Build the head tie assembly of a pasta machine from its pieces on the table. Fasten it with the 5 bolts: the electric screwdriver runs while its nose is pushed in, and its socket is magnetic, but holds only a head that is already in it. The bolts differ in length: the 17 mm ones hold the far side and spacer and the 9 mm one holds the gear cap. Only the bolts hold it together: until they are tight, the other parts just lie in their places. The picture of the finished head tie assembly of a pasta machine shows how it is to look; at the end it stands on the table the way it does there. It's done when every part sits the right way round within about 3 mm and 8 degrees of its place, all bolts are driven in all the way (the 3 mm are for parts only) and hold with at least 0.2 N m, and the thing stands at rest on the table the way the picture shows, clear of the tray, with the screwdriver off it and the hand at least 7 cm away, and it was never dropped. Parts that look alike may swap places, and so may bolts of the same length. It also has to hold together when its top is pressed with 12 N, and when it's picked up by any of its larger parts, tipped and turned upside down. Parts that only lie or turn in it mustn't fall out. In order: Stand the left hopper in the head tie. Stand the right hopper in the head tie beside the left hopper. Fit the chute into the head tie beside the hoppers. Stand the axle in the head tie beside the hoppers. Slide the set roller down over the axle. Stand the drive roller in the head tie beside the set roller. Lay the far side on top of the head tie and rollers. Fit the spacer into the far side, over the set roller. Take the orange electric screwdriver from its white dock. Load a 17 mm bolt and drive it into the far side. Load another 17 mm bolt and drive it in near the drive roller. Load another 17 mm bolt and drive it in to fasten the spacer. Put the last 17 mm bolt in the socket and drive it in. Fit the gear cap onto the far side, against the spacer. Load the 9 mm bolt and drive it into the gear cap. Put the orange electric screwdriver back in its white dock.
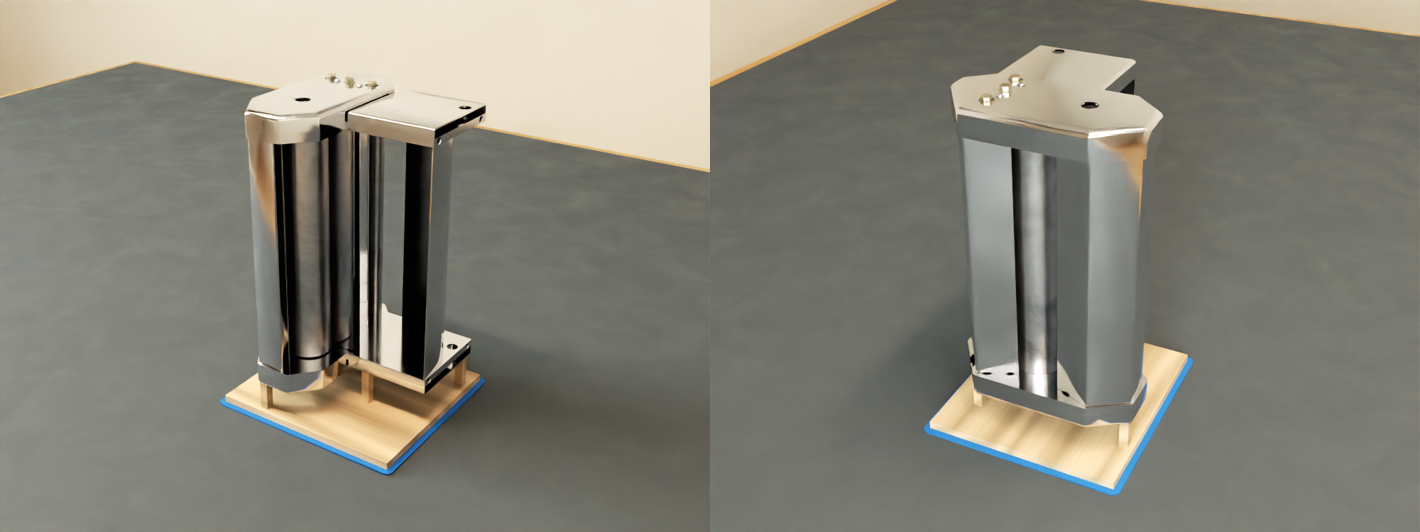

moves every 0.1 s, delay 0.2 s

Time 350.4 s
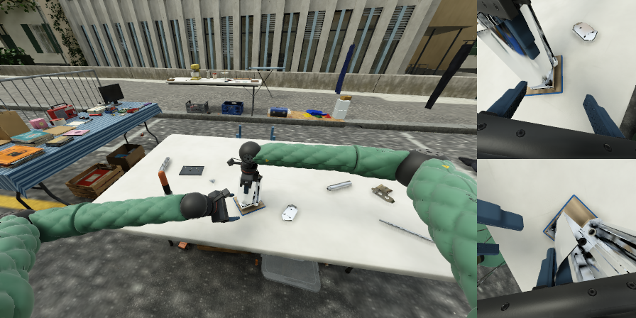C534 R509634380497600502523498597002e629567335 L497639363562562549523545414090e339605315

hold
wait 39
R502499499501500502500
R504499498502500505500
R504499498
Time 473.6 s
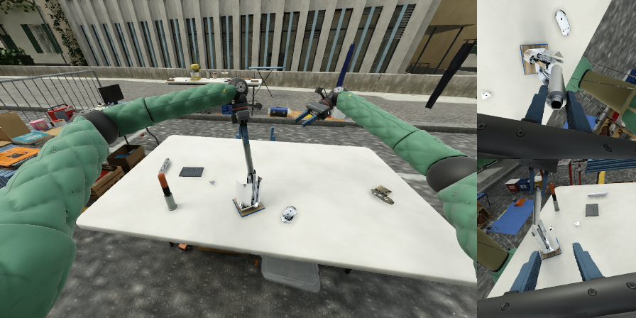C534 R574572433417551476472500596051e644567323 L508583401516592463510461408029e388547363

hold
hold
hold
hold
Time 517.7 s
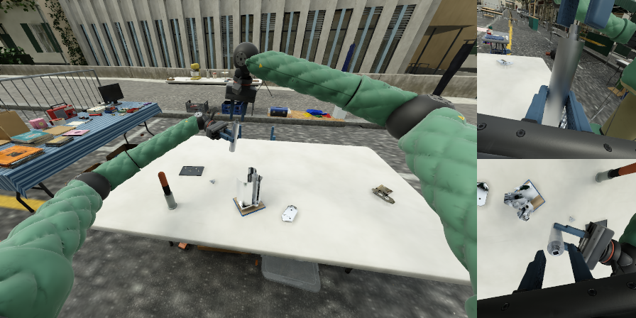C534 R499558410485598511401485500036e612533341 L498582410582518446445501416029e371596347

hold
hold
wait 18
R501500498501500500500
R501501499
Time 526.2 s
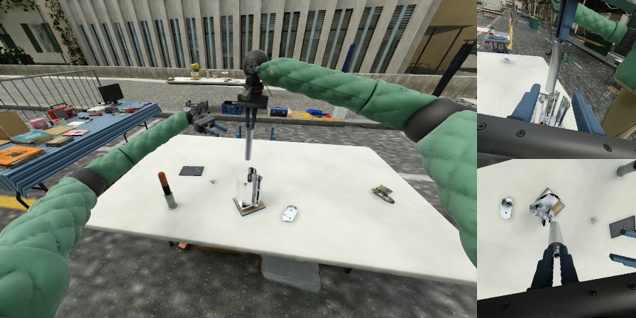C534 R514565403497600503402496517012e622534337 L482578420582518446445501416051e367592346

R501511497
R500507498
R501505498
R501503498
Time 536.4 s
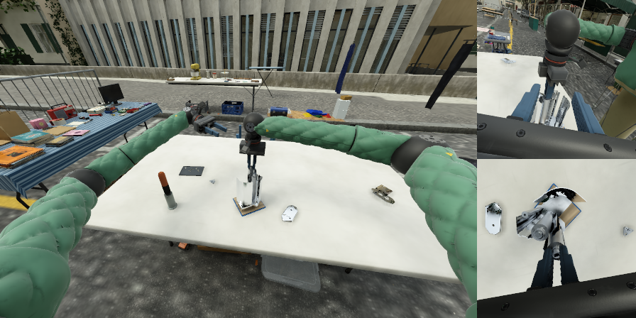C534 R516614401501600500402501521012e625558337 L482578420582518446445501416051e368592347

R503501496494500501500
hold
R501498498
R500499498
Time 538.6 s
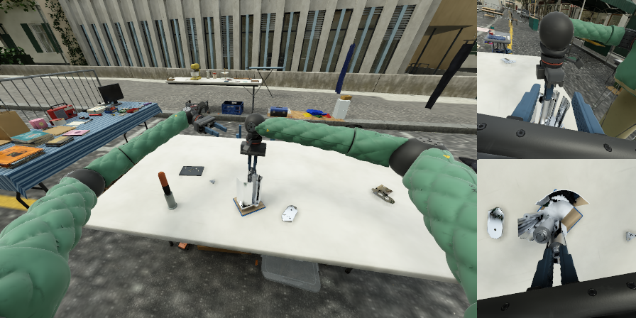C534 R517616400499600493402501521012e625560337 L482578420582518446445501416051e368592346

hold
R500500499
R500500499499500501500
hold
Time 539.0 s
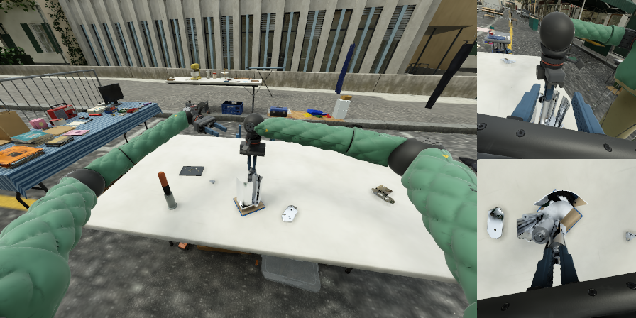C534 R516616400500600493402501521012e624560338 L482578420582518446445501416051e368592346

R500500499
R499500499
hold
R501500498501500501500
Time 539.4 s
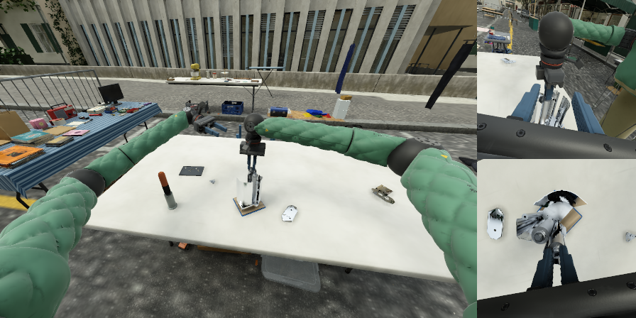C534 R516616401499600492402501521012e624560338 L482578420582518446445501416051e368592346

R504501497502500501500
R504502497502500501500
hold
hold
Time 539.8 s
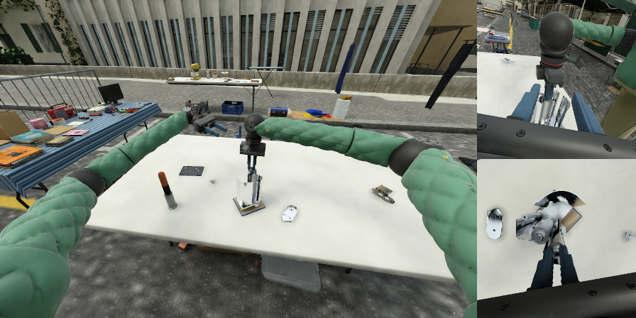C534 R516616400498600494402500521012e625560337 L482578420582518446445501416051e368592346

hold
hold
R501502499
hold
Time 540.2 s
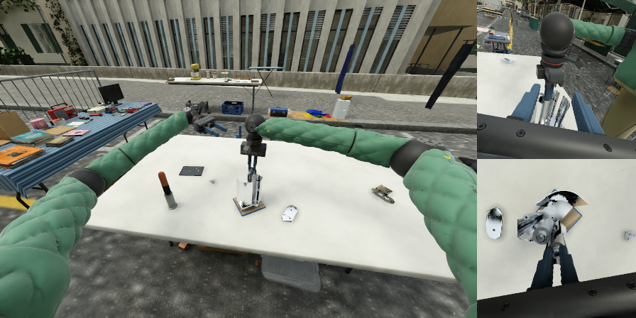C534 R517616400498600494402499521012e625560337 L482578420582518446445501416051e368592347

hold
R501501499501500500500
R501499498
R501497498501500500500
R501496499
R501495499
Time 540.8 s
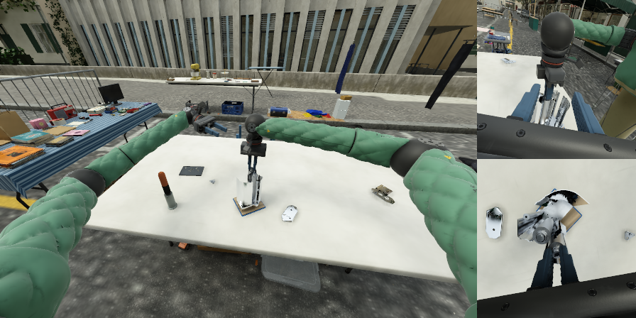C534 R517616400498600495402499521012e626560337 L482578420582518446445501416051e368592347

R500495498
R501495498
hold
hold
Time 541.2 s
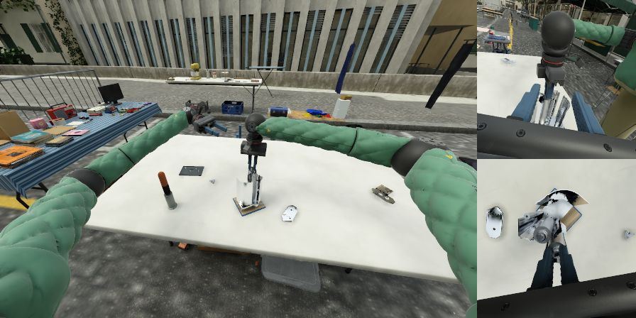C534 R517615400498600495402499521012e626560336 L482578420582518446445501416051e368592346

hold
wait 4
R500499498
R500500498498500500500
R501500498
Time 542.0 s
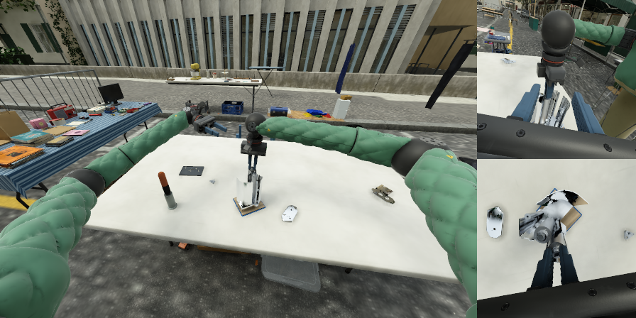C534 R517615400498600495402499521012e626560336 L482578420582518446445501416051e368592346

R501500498
R501500498
R501500499
hold
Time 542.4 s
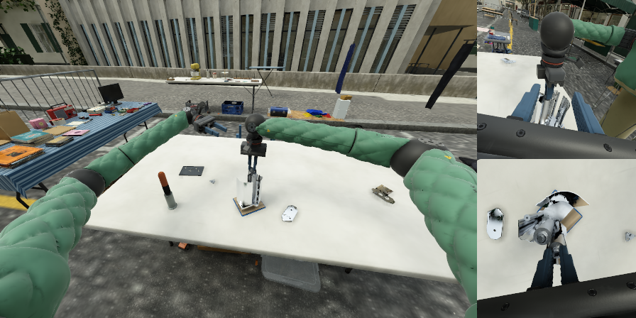C534 R517616400498600494402500521012e626560337 L482578420582518446445501416051e368592346

R501501499
R501502499
R501499499
hold
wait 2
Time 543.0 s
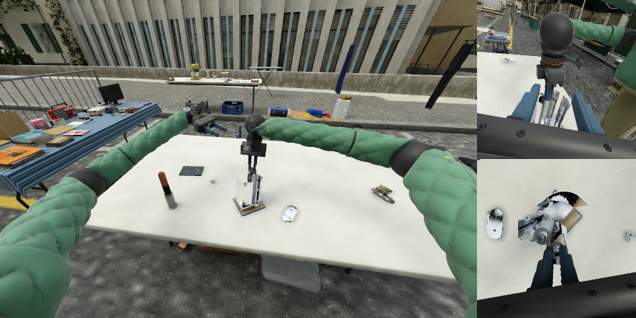C534 R517616400498600493402500521012e625561337 L482578420582518446445501416051e368592347

hold
L501498498
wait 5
R501500498
R500500499499500499500
hold
R501500499500500499500
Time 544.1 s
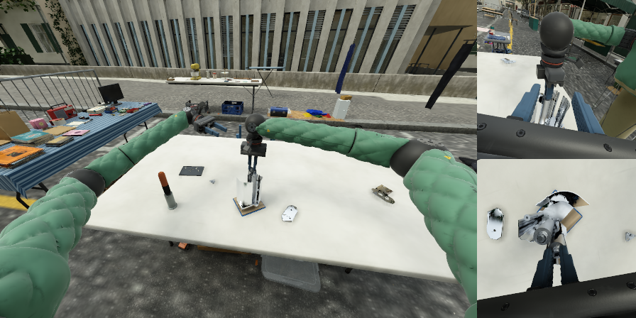C534 R517616400498600494402500521012e626560337 L482578420582518446445501416051e368592346

R502500499500500499500
hold
hold
R501500499500500499500
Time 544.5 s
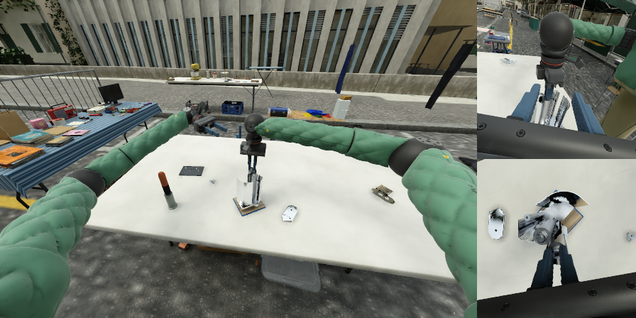C534 R517616400500600492402501521012e625560337 L482578420582518446445501416051e368592346

R501500499499500498500
hold
hold
R501502498502500500500
R501503498503500501500
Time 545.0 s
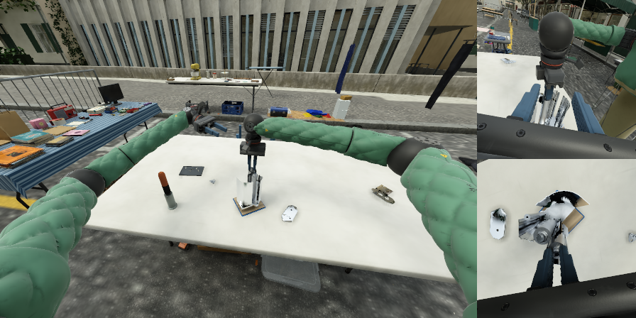C534 R517616400501600491402503521012e624560338 L482578420582518446445501416051e368592346

R501503499
hold
hold
hold
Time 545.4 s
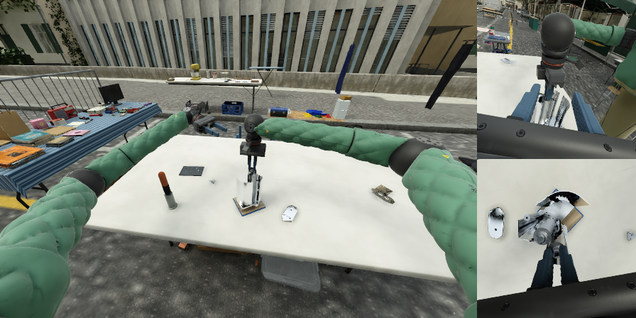C534 R517616400500600494402501521012e625560338 L482578420582518446445501416051e368592347

hold
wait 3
R502501499501500500500
R502500499
R502498499501500500500
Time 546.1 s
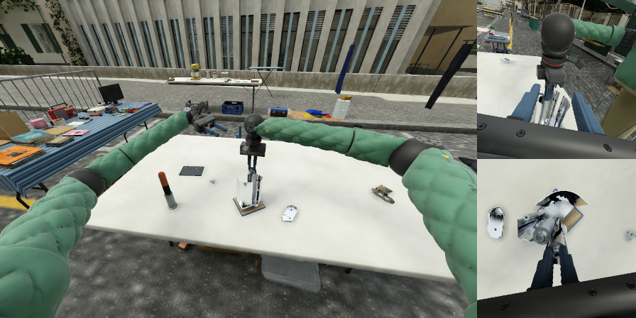C534 R517616400500600494402501521012e625560338 L482578420582518446445501416051e368592347

R501497498
R501496498
hold
R501496498
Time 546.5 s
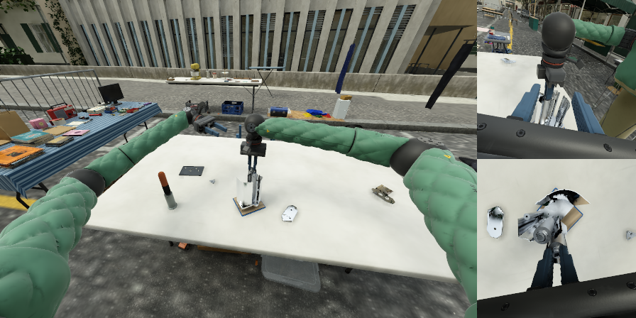C534 R517616400500600495402501521012e625560337 L482578420582518446445501416051e368592346

hold
hold
hold
hold
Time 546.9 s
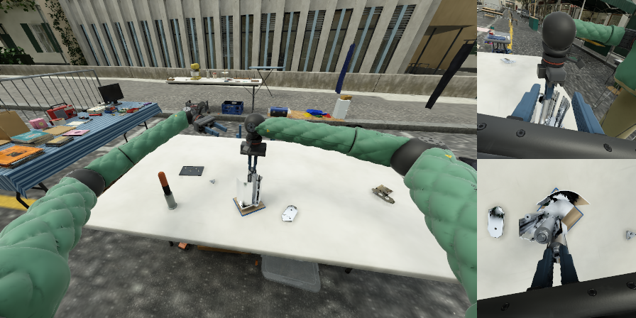C534 R517615400500600495402501521012e625559337 L482578420582518446445501416051e367592346

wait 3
R500499499499500500500
R500500499498500501500
R500500499498500501500
R501500499
hold
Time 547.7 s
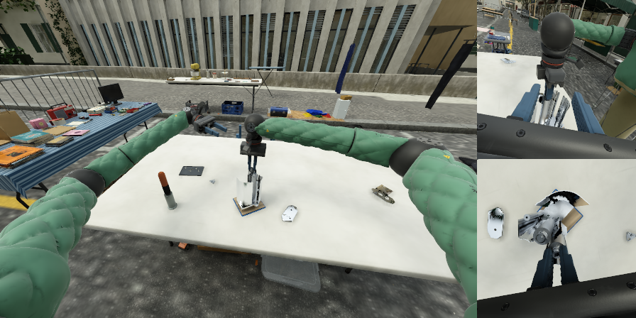C534 R517616400499600493402501521012e625560337 L482578420582518446445501416051e368592346

R501501498
hold
R501499499
hold
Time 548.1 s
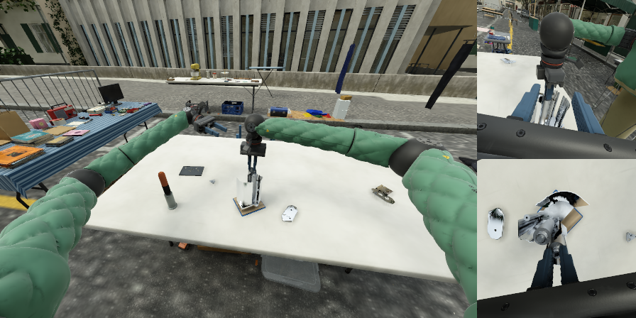C534 R517616400499600493402501521012e625560337 L482578420582518446445501416051e368592346

hold
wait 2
L501498498
hold
hold
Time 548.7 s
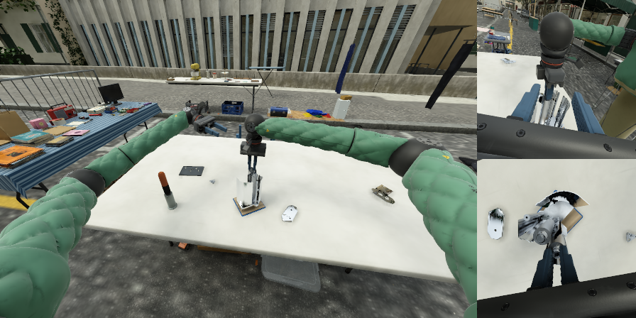C534 R517616400499600493402501521012e625560337 L482578420582518446445501416051e368592346

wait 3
R501500499
R500500499
R499500499
hold
R500500499
R500500499
R499500499499500501500
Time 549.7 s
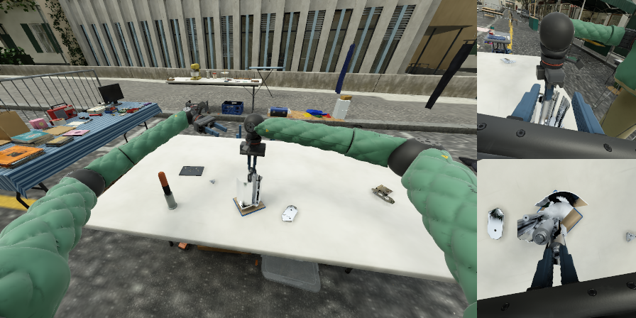C534 R516616400499600493402501521012e624560338 L482578420582518446445501416051e368592346

R499500499
R499500499
R499500499
R499500499
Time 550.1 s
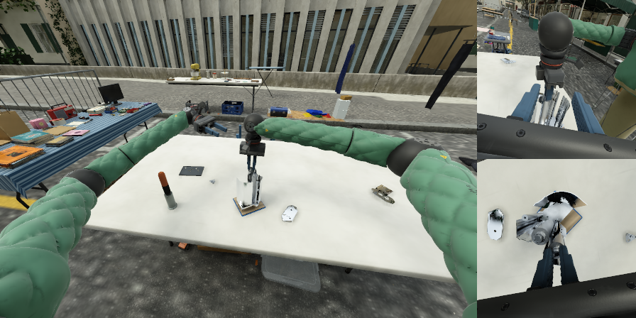C534 R516616400499600492402501521012e624561338 L482578420582518446445501416051e368592346

R501500499501500501500
R504501498503500501500
R505502497503500501500
hold
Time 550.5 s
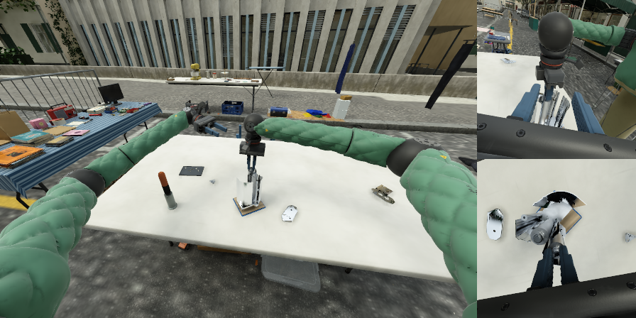C534 R516616400498600493402500521012e624561338 L482578420582518446445501416051e368592346

hold
hold
hold
R501502499
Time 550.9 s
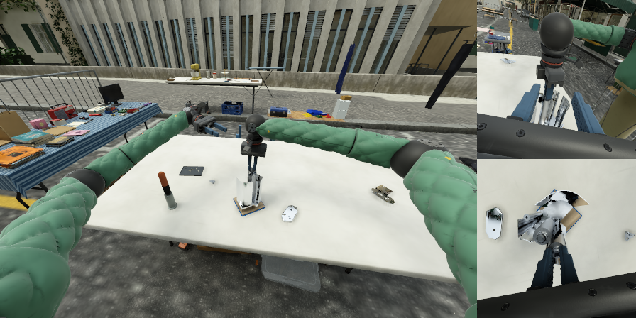C534 R517616400498600494402499521012e626561337 L482578420582518446445501416051e368592347

hold
hold
R501501499501500500500
R500499499
